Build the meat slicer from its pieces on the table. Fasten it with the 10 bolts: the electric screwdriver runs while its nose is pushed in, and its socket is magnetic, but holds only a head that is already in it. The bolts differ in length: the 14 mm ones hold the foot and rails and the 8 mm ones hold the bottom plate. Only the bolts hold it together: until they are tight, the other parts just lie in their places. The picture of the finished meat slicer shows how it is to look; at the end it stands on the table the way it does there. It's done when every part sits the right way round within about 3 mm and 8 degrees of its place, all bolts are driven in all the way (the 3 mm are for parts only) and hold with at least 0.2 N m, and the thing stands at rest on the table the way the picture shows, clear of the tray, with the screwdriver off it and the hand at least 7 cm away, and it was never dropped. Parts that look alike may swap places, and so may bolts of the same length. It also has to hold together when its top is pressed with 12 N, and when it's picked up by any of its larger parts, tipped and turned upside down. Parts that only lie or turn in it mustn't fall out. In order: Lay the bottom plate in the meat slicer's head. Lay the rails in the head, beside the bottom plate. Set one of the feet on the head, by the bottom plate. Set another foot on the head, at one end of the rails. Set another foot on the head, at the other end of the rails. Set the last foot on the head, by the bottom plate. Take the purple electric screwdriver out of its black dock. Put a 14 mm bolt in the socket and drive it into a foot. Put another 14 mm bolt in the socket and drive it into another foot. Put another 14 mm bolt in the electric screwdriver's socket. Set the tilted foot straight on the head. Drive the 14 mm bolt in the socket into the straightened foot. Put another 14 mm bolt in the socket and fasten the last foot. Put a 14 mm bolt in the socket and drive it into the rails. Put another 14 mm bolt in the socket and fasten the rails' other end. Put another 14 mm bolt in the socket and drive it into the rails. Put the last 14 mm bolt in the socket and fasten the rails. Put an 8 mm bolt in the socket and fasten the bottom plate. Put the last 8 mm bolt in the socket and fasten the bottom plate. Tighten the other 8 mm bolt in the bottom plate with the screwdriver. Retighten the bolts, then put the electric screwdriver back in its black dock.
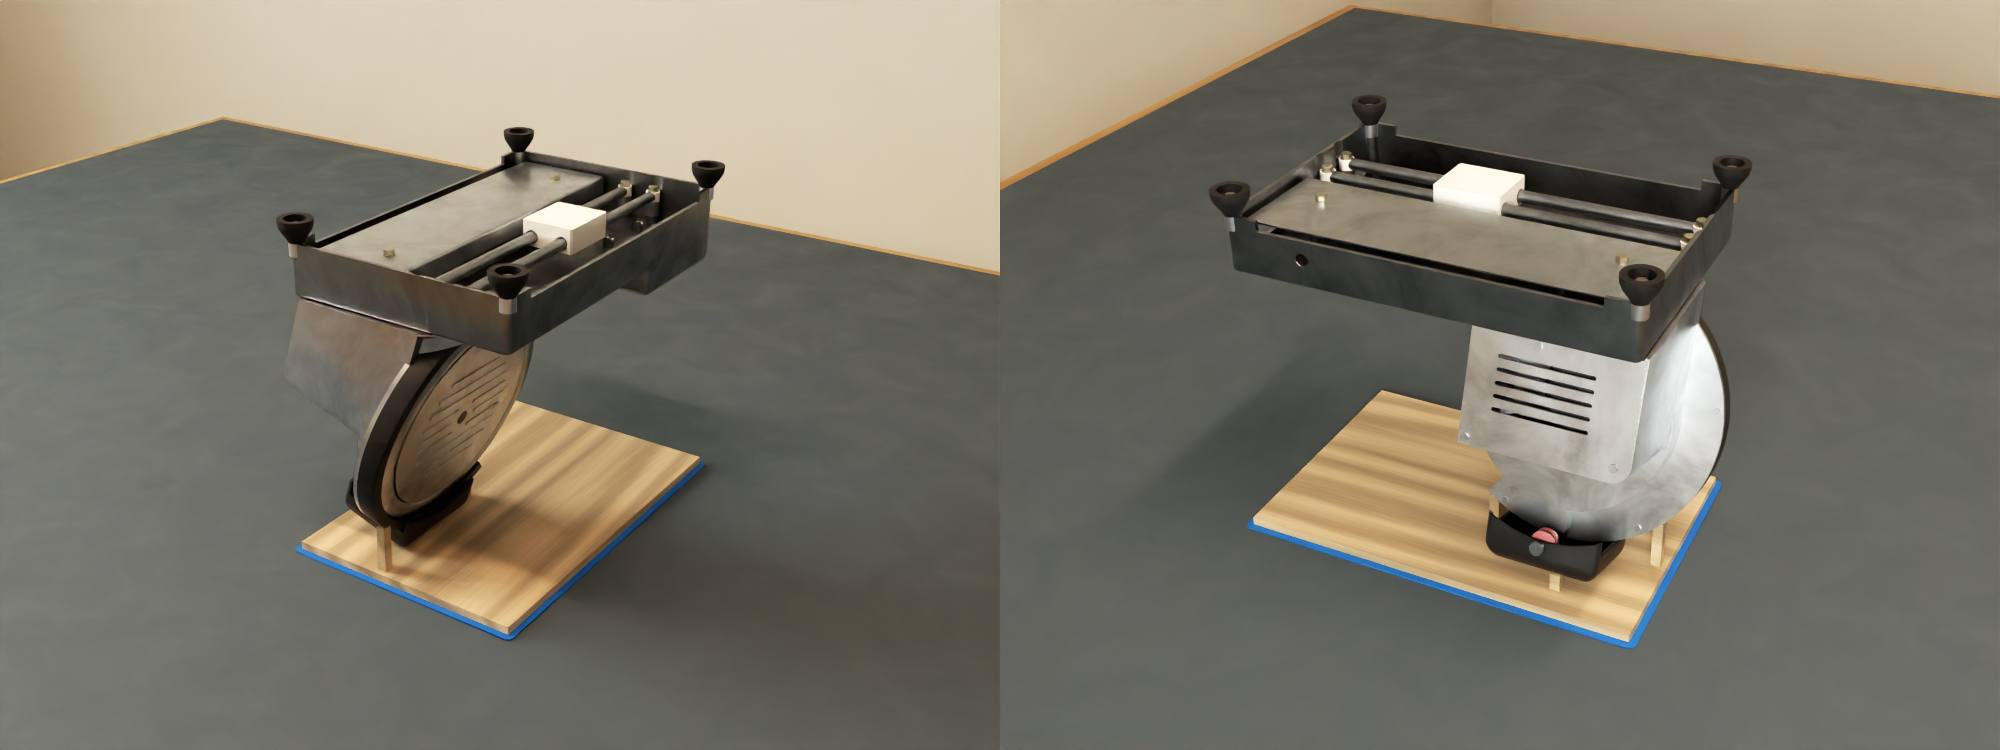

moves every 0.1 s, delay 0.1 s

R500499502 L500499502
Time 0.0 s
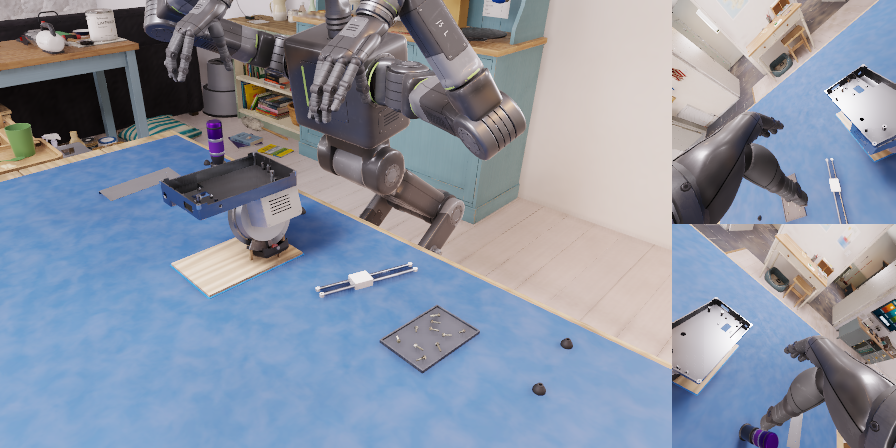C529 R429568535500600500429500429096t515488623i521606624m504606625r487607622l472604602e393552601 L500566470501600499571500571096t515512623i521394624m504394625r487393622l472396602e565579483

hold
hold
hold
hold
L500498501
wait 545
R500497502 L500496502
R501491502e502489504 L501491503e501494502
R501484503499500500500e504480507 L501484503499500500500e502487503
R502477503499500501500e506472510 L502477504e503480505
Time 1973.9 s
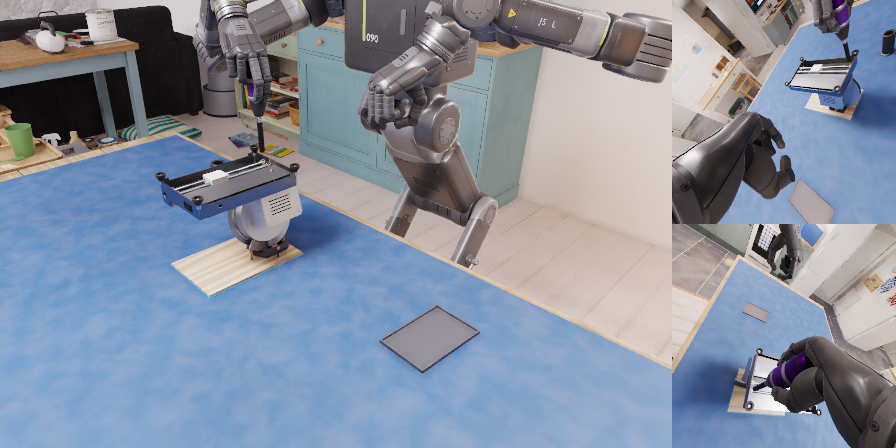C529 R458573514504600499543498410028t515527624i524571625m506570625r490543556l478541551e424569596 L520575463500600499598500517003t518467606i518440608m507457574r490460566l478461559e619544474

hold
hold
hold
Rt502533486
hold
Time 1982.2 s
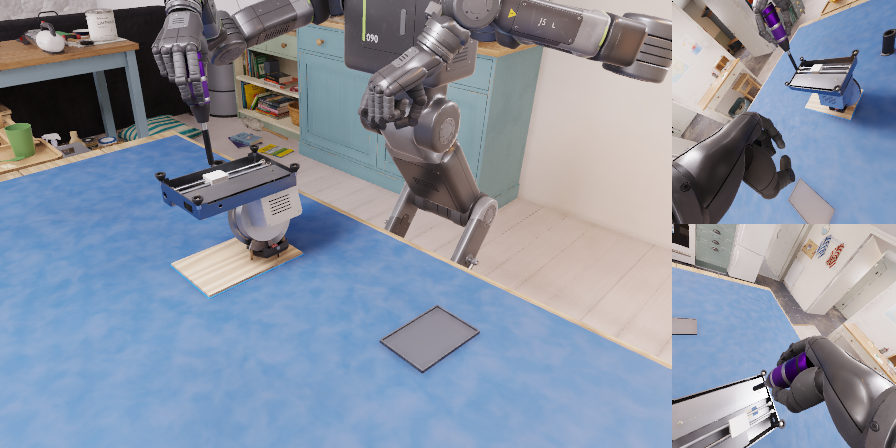C529 R438566479509599489495490401028t514528624i524571625m506570625r490543556l478541551e431559576 L520575462500600499598500518003t518467606i518440608m507457574r490460566l478461559e619544474

R493508486505508505500
R497502494502504503500
hold
hold
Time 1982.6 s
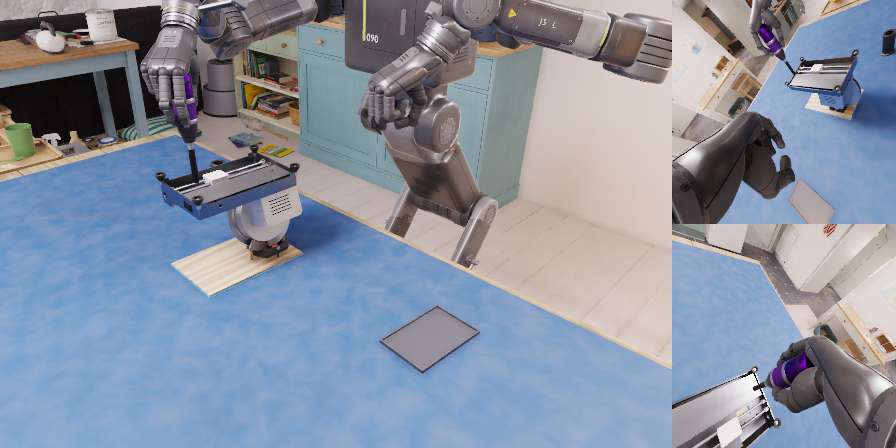C529 R435571472502600498483499401028t514528624i524571625m506570625r490543556l478541551e436555569 L520575462500600499598500517003t518467606i518440608m507457574r490460566l478461559e619544474

hold
R500498502
Rt503533486
hold
hold
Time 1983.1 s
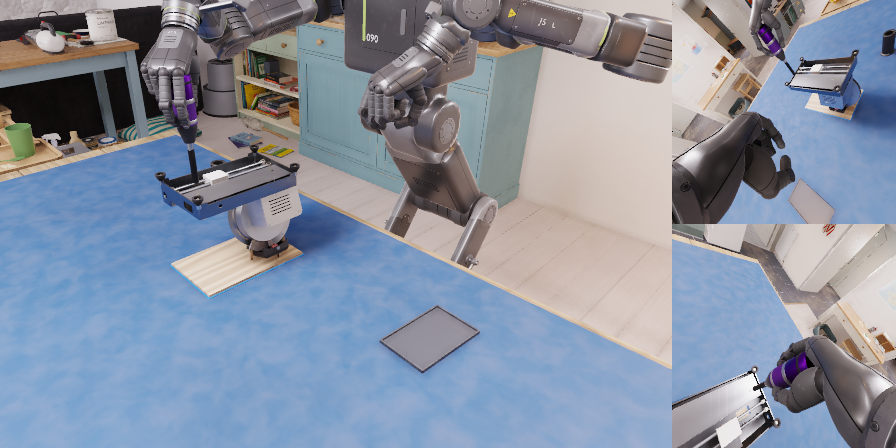C529 R435571472502600498483498401028t514528624i524571625m506570625r490543556l478541551e436555569 L520575463500600499598500517003t518467606i518440608m507457574r490460566l478461559e619544474

Rt503533487
hold
hold
Rt504533487
hold
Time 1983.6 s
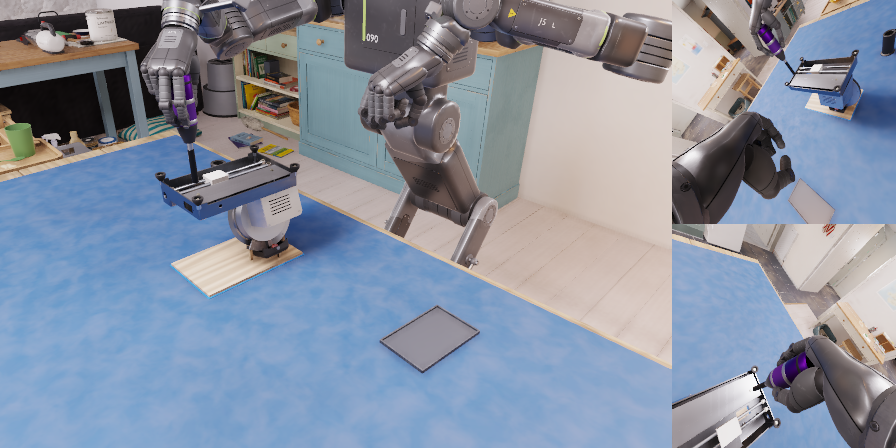C529 R435571472502600498483498401028t514528624i524571625m506570625r490543556l478541551e436555569 L520575463500600499598500517003t518467606i518440608m507457574r490460566l478461559e619544474

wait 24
Rt505533487
hold
hold
hold
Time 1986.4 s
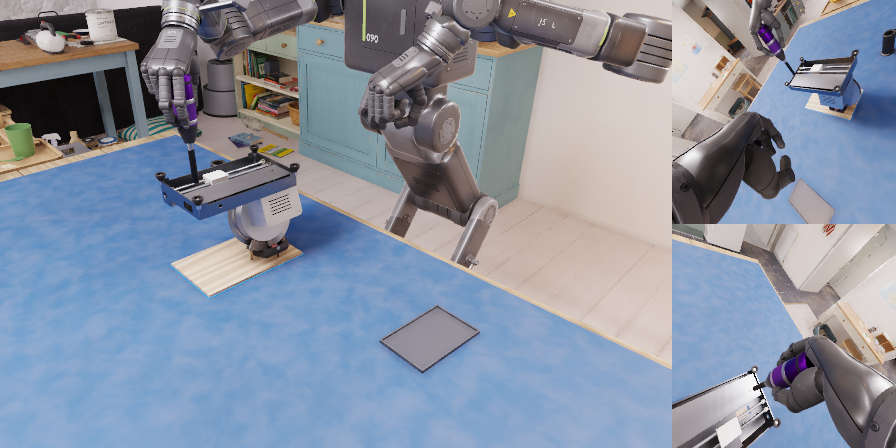C529 R435571472502600498483498401028t515528624i524571625m506570625r490543556l478541551e436555569 L520575463500600499598500517003t518467606i518440608m507457574r490460566l478461559e619544474

hold
hold
Rt503533486
hold
hold
Rt503533487
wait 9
Rt502533487
hold
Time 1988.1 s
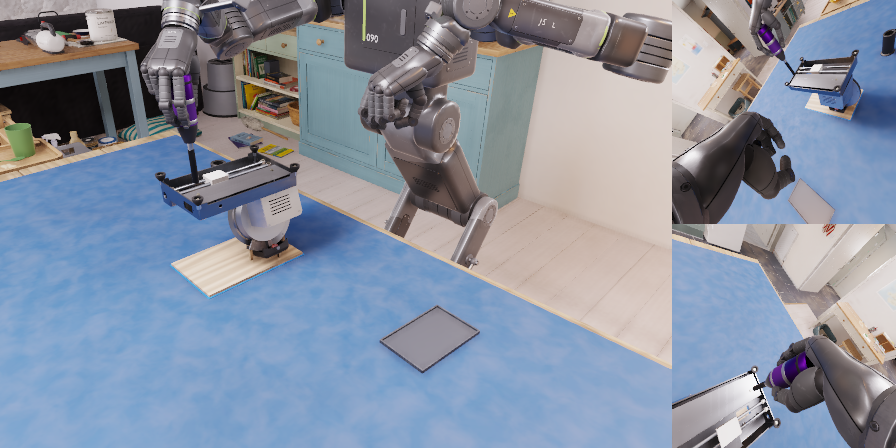C529 R435571472502600498483498401028t515528624i524571625m506570625r490543556l478541551e436555569 L520575463500600499598500517003t518467606i518440608m507457574r490460566l478461559e619544474

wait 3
Rt504533487
hold
hold
R500499502
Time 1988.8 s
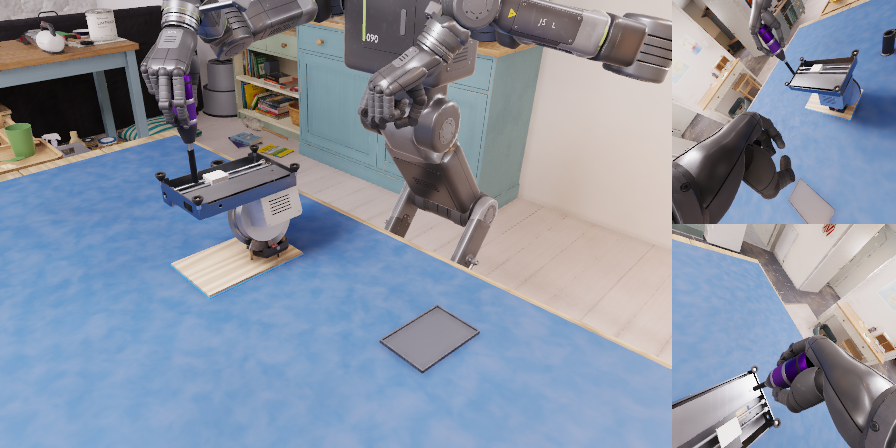C529 R435571472502600498483498401028t514528624i524571625m506571625r490543556l478541551e436555569 L520575463500600499598500517003t518467606i518440608m507457574r490460566l478461559e619544474

R501503503501500500500
R501508503
R501510503
R500509502
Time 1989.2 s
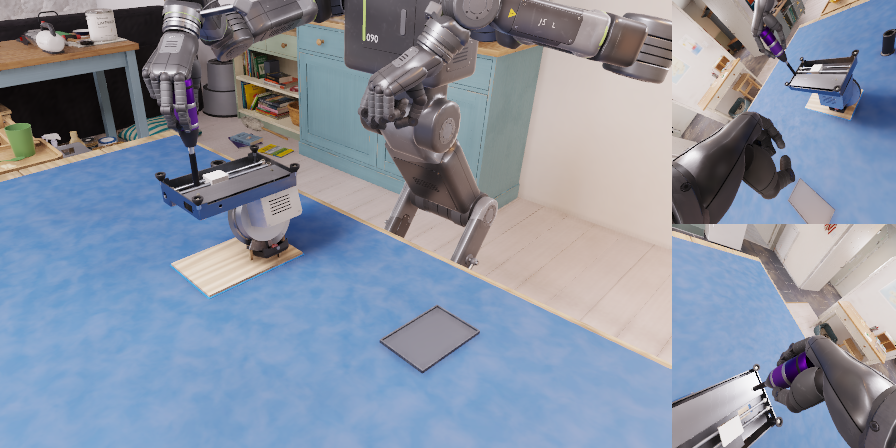C529 R435574473502600499483499401028t514528624i524571625m506571625r490543556l478541551e436556569 L520575463500600499598500517003t518467606i518440608m507457574r490460566l478461559e619544474

R500506502
R500504502
hold
R501500502
